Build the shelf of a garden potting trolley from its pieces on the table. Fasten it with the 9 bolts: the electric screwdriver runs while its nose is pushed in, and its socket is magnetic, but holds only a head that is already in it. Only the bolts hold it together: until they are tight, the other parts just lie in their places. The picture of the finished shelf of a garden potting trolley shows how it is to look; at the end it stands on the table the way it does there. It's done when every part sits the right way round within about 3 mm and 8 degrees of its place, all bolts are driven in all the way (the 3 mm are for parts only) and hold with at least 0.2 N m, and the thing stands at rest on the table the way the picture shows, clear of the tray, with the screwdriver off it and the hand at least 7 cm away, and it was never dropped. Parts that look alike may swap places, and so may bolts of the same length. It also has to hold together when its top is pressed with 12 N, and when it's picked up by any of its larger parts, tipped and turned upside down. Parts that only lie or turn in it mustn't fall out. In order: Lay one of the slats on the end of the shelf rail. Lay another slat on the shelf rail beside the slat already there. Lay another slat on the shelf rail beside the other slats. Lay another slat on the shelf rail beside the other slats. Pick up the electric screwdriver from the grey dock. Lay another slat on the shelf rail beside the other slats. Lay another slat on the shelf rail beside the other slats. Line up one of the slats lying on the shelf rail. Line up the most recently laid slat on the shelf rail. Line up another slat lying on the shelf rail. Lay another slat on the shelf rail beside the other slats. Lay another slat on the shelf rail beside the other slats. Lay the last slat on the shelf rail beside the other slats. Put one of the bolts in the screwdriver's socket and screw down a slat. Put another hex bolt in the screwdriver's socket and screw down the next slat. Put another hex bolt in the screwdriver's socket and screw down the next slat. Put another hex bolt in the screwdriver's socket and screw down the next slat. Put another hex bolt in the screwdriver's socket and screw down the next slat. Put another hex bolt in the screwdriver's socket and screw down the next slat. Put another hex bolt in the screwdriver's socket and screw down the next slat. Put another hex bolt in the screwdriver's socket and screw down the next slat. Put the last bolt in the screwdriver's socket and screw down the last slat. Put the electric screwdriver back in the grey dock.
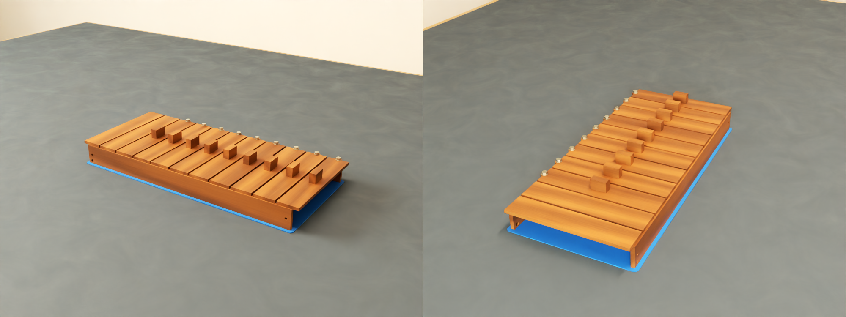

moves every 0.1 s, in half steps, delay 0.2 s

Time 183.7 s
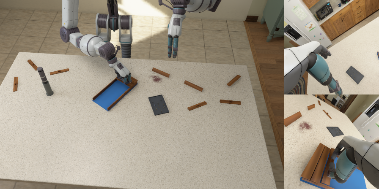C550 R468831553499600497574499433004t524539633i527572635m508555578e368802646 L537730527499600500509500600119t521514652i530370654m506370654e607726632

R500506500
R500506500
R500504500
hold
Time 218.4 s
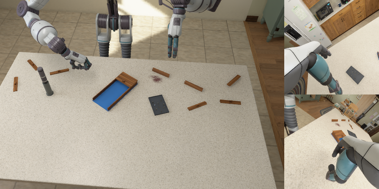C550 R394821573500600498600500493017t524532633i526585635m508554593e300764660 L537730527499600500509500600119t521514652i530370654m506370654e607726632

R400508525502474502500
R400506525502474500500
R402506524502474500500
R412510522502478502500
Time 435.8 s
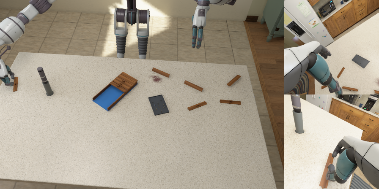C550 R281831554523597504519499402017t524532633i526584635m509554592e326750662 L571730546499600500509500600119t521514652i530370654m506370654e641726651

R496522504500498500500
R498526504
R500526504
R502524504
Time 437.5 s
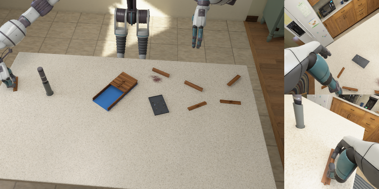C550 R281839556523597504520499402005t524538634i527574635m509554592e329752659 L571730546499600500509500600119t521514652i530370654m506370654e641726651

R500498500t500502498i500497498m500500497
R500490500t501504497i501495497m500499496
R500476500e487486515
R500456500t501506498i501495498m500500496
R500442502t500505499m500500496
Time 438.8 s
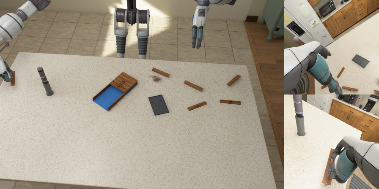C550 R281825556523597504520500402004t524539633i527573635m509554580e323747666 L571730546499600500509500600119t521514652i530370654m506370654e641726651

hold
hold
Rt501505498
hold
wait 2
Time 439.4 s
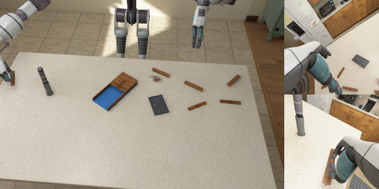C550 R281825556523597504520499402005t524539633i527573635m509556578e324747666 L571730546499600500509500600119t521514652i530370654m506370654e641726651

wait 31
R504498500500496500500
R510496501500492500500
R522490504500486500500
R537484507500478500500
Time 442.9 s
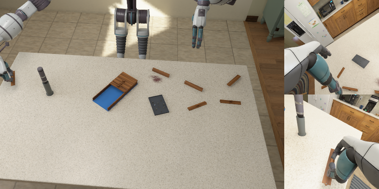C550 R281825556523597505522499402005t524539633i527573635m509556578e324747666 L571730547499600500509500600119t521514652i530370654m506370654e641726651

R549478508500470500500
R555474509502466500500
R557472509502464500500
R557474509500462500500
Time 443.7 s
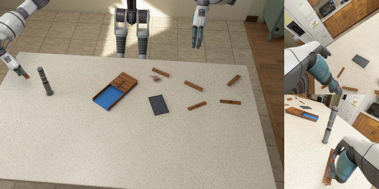C550 R303816560517598513563500423005t524539633i527573635m509556578e322745669 L571730546499600500509500600119t521514652i530370654m506370654e641726651

R559474509502462498500
R559476511502462498500
R559474511502462500500
R561472511502462500500
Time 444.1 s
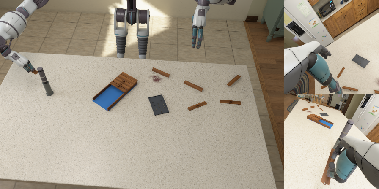C550 R315810563512598518582500443005t525539633i527573635m509556578e321743668 L571730547499600500509500600119t521514652i530370654m506370654e641726651

R561474511502462498500
R559476511502464498500t500505498
R559474509502464500500
R559474509502462500500
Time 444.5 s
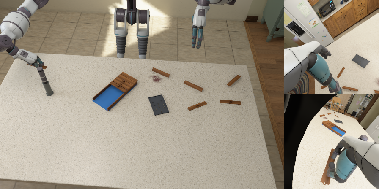C550 R328805565507598521595500469005t525539633i527573635m509556578e321743666 L571730547499600500509500600119t521514652i530370654m506370654e641726651

R561476511502462498500
R561478509502462498500
R561482505502462500500e508502471
R562488501502464500500e503490466
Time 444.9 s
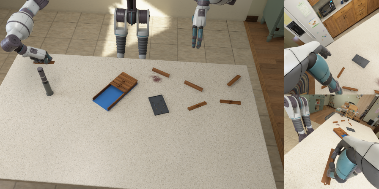C550 R341799568500598522600500497004t525539633i527573635m509556578e322743662 L571730546499600500509500600119t521514652i530370654m506370654e641726651

R562496495502464500500e501480460
R559500491500462500500e506482453
R561506487502462498500e514490449
R563510483502464498500e515490443
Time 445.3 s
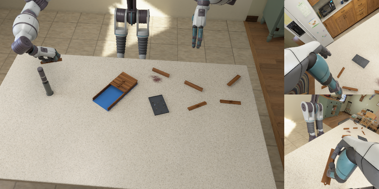C550 R354797568493597521597501525004t525539633i527573635m509556578e323741656 L571730547499600500509500600119t521514652i530370654m506370654e641726651

R565514482500464500500e517486440
R565514482500464500500e517482440
R565510482500464500500e519478438
R563516487500462500500e521480438
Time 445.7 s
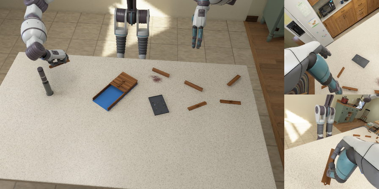C550 R367800564488597519586501551004t525539633i527573635m509556578e326739644 L571730546499600500509500600119t521514652i530370654m506370654e641726651

R563512483500462500500e523476438
R563512483500464500500e527476436
R561514483500464500500e533484439
R561514485500464500500e535484441
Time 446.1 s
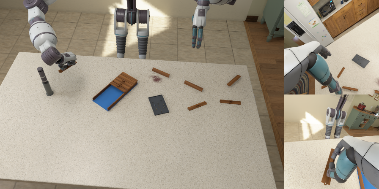C550 R381803560483597515568501573004t525539633i527573635m509556578e331734630 L571730547500600500509500600119t521514652i530370654m506370654e641725651

R561512485500464500500e537476437
R561512485500464500500e539476436
R563512483500464500500e543480438
R563512485500464500500e547474438
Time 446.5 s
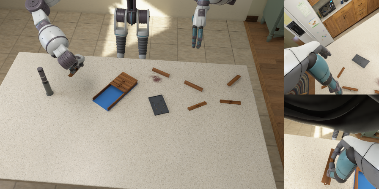C550 R394806557479597510546501589004t525539633i527573635m509556578e338729617 L571730547500600500509500600119t521514652i530370654m506370654e641725651

R561512485500462500500e549468438
R559512483500462500500e551478443
R561516485502464500500e556486447
R561512485500464500500e558480447
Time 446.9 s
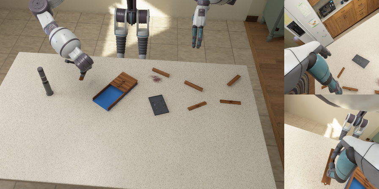C550 R407809553477597503519501598004t525539633i527573635m509556578e348723603 L571730546500600500509500600119t521514652i530370654m506370654e641725651

R559510483498464500500e558482453
R559514487500464500500e560478453
R561514487500462500500e564478452
R561510483500462500500
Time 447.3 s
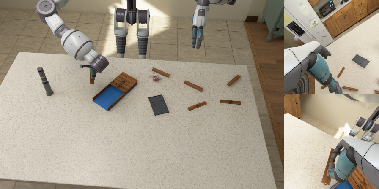C550 R420812549477597497491501600004t525539633i527573635m509556578e361720592 L571730546499600500509500600119t521514652i530370654m506370654e641725651

R561514485500464500500
R561514485500464500500e563494467
R559512485498462500500e569472462
R559510483498462500500
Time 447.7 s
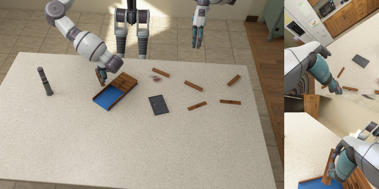C550 R434815546479597492464500593004t525539633i527573635m509556578e375718583 L571730546499600500509500600119t521514652i530370654m506370654e641725651

R559514485500464500500e564492474
R559518489500464500500
R551520486498468500500
R539526487500476500500
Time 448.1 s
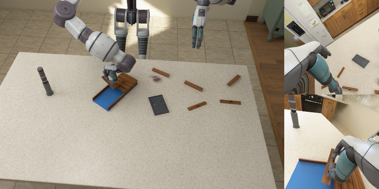C550 R446818542482597486439500580004t525539633i527573635m509556578e389715576 L571730547499600500509500600119t521514652i530370654m506370654e641725651

R524538494500486500500
R510546499
R502540500498498500500
R500528500
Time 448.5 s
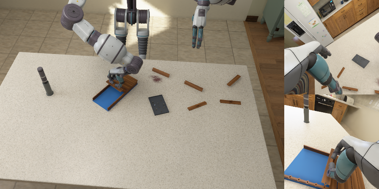C550 R454825540484597483428500569004t525539633i527573635m509556578e399718574 L571730546499600500509500600119t521514652i530370654m506370654e641726651

R500514500
hold
hold
hold
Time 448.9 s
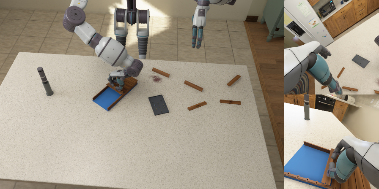C550 R454830540484597483427500569004t525539633i527573635m509556578e401722575 L571730546499600500509500600119t521514652i530370654m506370654e641726651

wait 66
R502502500500498498500
R504506502500494498500
R502508502500494498500
R502508500
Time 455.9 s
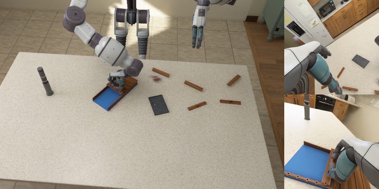C550 R454830540484597482427501568004t525539633i527573635m509556578e401722575 L571730546499600500509500600119t521514652i530370654m506370654e641726651

R500506498e506498498
R500508500
hold
hold
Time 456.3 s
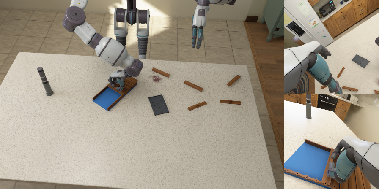C550 R455832540486597482425501567004t525539633i527573635m509556578e402722575 L571730547499600500509500600119t521514652i530370654m506370654e641726651

hold
hold
hold
hold
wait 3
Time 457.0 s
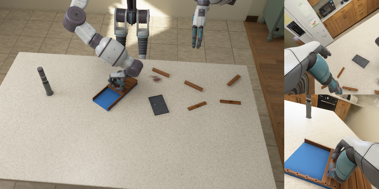C550 R455833540486597482425501567004t525539633i527573635m509556578e402722575 L571730546499600500509500600119t521514652i530370654m506370654e641726651

hold
hold
hold
hold
hold
hold
hold
hold
hold
hold
R500502500
hold
R500502500
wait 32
Rt500505498
hold
hold
hold
hold
hold
hold
hold
hold
hold
hold
hold
hold
hold
hold
Ri501495499
hold
hold
hold
hold
Rt500502499i500498499
Rt500499500i500499500
Ri500501500
Ri500501500
Rt500499500i500501500
Rt500498500i500502500
Rt500494502i499506500m500500502
Rt500491501i498511499m500499507
Rt500490502i499508500m500498509
Rt499492500i499504500m500498509
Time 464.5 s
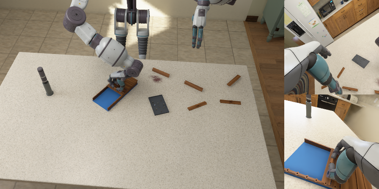C550 R455833540486597482425501567009t524536633i527576635m509556579e402722575 L571730547499600500509500600119t521514652i530370654m506370654e641726651

Rt500495499m500500507
Rt500498499m500500505
R502498500
R502492500t500503500
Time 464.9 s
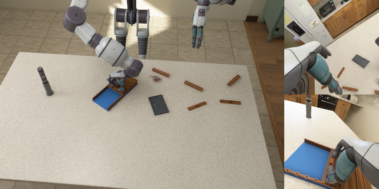C550 R454833540486597482425502567022t524527633i525584635m509554590e402722575 L571730547499600500509500600119t521514652i530370654m506370654e641726651

R502480502t500504500m500500501
R502468506t500505500
R503468508t500501500i500499500
R503474508t500502500i500497499m500500498
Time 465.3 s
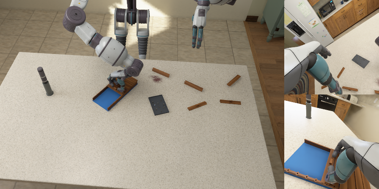C550 R455831540486597482425501566020t524529633i525584635m509554592e401721574 L571730546499600500509500600119t521514652i530370654m506370654e641726651

R503484506t500503499i501495498m500499496
R502492502t500504499
Rt500500501i500503501m500500502
Rt500499501
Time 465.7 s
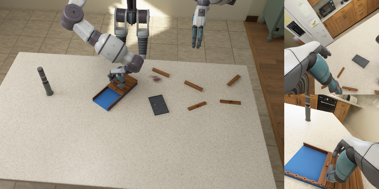C550 R456825542486597482425502566015t524532633i526581634m509554591e399718574 L571730547499600500509500600119t521514652i530370654m506370654e641726651

hold
hold
hold
hold
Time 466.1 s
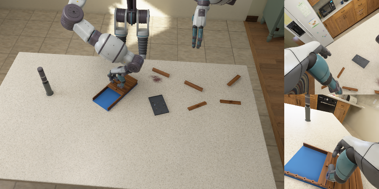C550 R456825542486597482425501566016t524532633i526584635m509554593e399718574 L571730547499600500509500600119t521514652i530370654m506370654e641726651

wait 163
R500486500
R500462500
R484446501494496501500e474458496
R458448506486490503500
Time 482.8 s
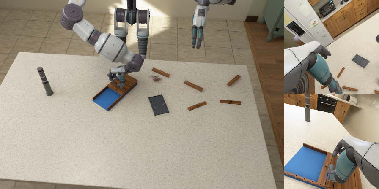C550 R456822542486597482425501566016t524532633i526584635m509554593e399717574 L571730546499600500509500600119t521514652i530370654m506370654e641726651

R433460510478486506500
R413472511472484506500
R405478512470480507500
R405478512470480507500e422454527
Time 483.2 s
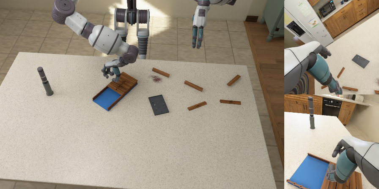C550 R445812542485594468420507559016t524532633i526584635m509554593e389708575 L571730546499600500509500600119t521514652i530370654m506370654e641726651

R405478512469480509500
R405480512469480509500
R405482512468482507500
R404480508468482507500
